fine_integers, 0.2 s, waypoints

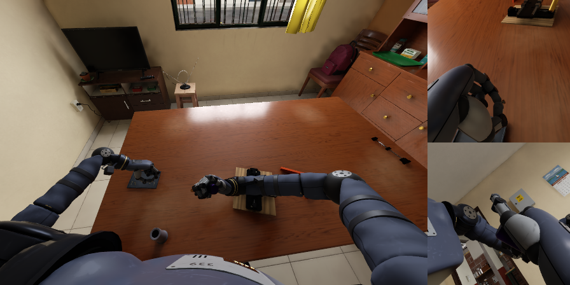R 246 68 277, -90 34 27, 43 66 62, 0, tips 65 96 78, 21 45 85, 5 41 81, -11 39 76, -29 45 75. L 364 341 71, -33 -32 -89, -67 75 -2, 0, tips 18 -41 105, 19 -53 107, 7 -45 63, -10 -43 56, -22 -42 51. Base. Head 9 50. Camera 126 13 697, 63 10 -77, 16 -99 0
24551,6777,27682,2233,-13321,-8990,0,6494,9594,7824,2119,4464,8538,472,4142,8074,-1133,3916,7612,-2879,4511,7463,36402,34111,7081,9549,-25182,2564,0,1798,-4057,10523,1901,-5345,10701,667,-4499,6274,-998,-4329,5559,-2222,-4173,5052,0,0,0,1629,8733

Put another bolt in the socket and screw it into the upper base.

24416,8288,27262,2286,-13371,-9001,0,6430,9535,7955,2126,4414,7960,478,4241,7536,-1138,4005,7186,-2886,4523,7378,35886,31800,7449,9865,-24017,3104,0,1879,-4537,10298,2001,-4851,10390,668,-4424,6289,-1006,-4349,5544,-2196,-4172,5052,-10,0,-1,1612,8733
